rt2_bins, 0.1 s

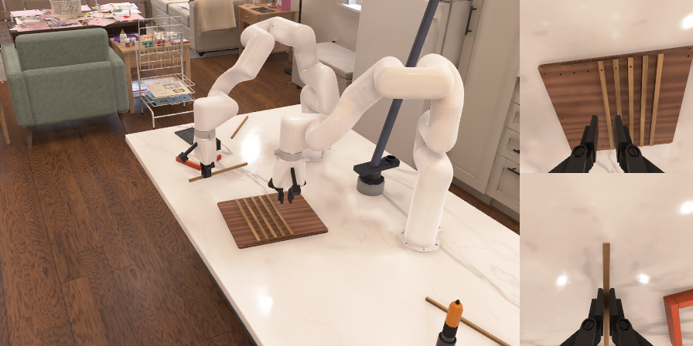R 541 -299 816, 0 0 -100, 13 -99 0, 6. L 410 65 879, 0 -6 -100, 96 -26 2, 22. Camera 1141 1253 1740, -41 -77 -49, -89 46 2

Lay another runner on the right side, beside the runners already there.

0 127 129 142 128 129 132 254 128 128 137 121 125 116 193
